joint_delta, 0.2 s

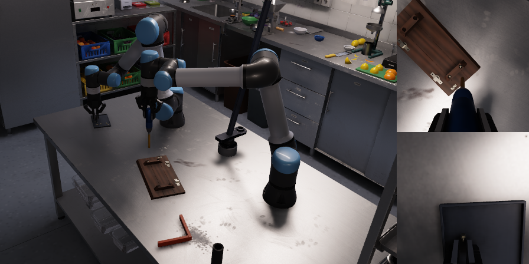R joints -54 11 131 141 90 -123, 420 -680 791, 0 1 -100, -94 35 0, 7. L joints 47 20 78 99 90 77, 394 -138 1032, 1 0 -100, 49 -87 1, 32. Camera 1267 1269 1892, -56 -67 -50, -79 62 5

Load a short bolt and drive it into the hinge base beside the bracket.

R500502501503500500502 L500500499499500500490
